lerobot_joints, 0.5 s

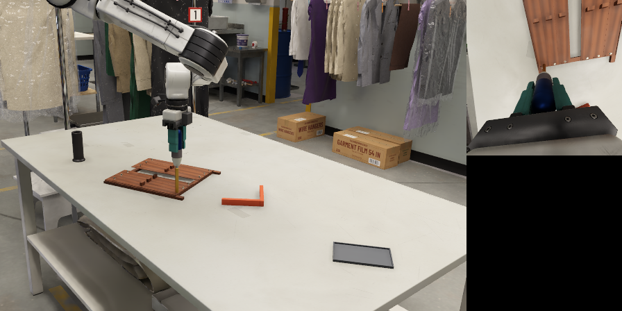R joints 60 69 -118 113 -121 75 -54, 645 12 169, -1 0 -100, 90 43 -1, 34. Torso joints 605. Base. Camera -189 -1248 644, 61 72 -32, 77 -64 3
{"j1.pos": 60.0, "j2.pos": 69.2, "j3.pos": -117.6, "j4.pos": 112.6, "j5.pos": -120.6, "j6.pos": 74.8, "j7.pos": -53.7, "grip.pos": 36, "t1.pos": 605.0, "forward.pos": 0.0, "left.pos": 0.0, "turn_left.pos": 0.0}

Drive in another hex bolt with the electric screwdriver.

{"j1.pos": 55.7, "j2.pos": 68.6, "j3.pos": -114.7, "j4.pos": 105.3, "j5.pos": -113.9, "j6.pos": 78.2, "j7.pos": -58.2, "grip.pos": 0, "t1.pos": 604.1, "forward.pos": 0.0, "left.pos": 0.0, "turn_left.pos": 0.0}
